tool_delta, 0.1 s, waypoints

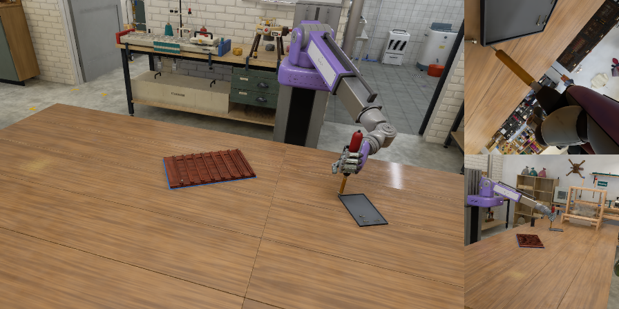R 338 525 841, -99 10 1, 1 20 -98, 0, tips 36 64 103, 19 31 73, 5 29 74, -8 27 68, -20 28 66. Base. Camera 663, 3 52 86, 100 -5 0

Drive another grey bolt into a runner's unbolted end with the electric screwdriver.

R492498503501501501500t498502499i501499497m500500500r500499498l502501485 B500500500
